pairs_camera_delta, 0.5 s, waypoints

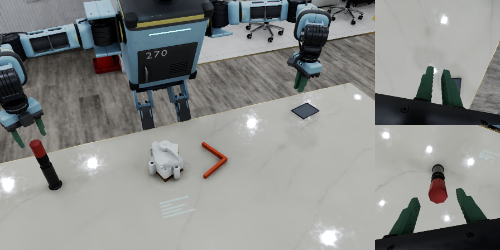R -501 40 947, 0 75 66, 66 -50 57, 62. L 428 -145 1129, -1 75 66, -31 -63 71, 15. Camera 910, 0 -75 -67

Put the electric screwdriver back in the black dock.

R: position x=+0 y=+0 z=-1 rotation rx=+0.1 ry=-0.1 rz=+0.0 | L: position x=+0 y=+0 z=+0
